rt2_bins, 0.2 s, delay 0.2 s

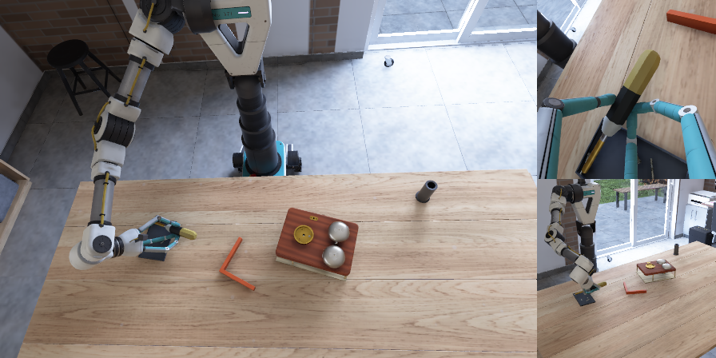R 535 -251 798, -46 55 -70, 78 -13 -62, 19, tips 0 -23 198, 4 12 195, -4 12 195. Base. Camera 908 167 1808, -49 -9 -86, -2 100 -9

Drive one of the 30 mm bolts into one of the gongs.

0 127 128 129 128 128 128 227 128 128 128 128 128 128 128 128 128 128 128 128
